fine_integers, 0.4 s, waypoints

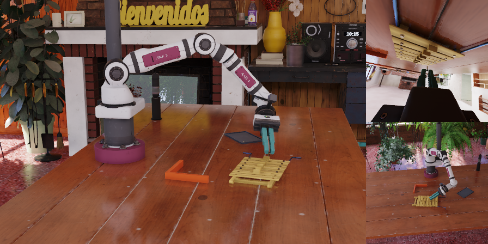R 502 -50 62, 13 -85 -50, 98 20 -9, 6. Camera 556 -1611 514, -20 95 -23, 98 20 -1
50244,-4965,6205,13680,17685,-8877,608

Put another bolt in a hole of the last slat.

52160,-12692,5486,14714,14497,-9589,372
